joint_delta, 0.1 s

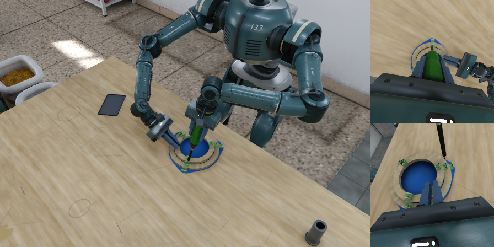R joints 71 22 -95 62 -46 57 -87, 511 6 809, -20 74 -64, 97 25 0, 7. L joints 87 37 -83 97 -96 83 -104, 511 120 955, 17 -15 -97, 25 -95 19, 34. Torso joints 363. Base. Camera 1043 619 1759, -48 -51 -72, -70 71 -3

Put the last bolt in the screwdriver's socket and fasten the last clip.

R500500500501500500500502 L496500498505495496505466
